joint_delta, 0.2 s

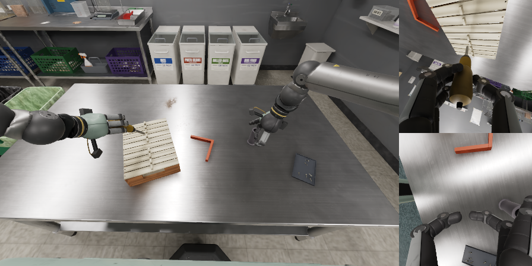R joints 98 45 -107 88 -71 23 147, 557 -228 159, -10 31 -95, 97 -20 -16, 12, tips 0 -16 129, 23 103 129, 0 14 130, -23 102 129. L joints 103 87 -100 136 -51 -21 49, 529 313 268, 70 -19 -69, -2 96 -28, 30, tips 0 20 144, 23 -13 144, 0 -28 146, -23 -17 145. Torso joints 720. Base. Camera 133 3 684, 66 1 -75, 2 -100 0

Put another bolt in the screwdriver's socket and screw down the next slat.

R504534491496476477517501t500499500i500500500m500500500r500500500 L534461497498385437585486t500475489i500503499m500528489r500510496 T497 B500500500
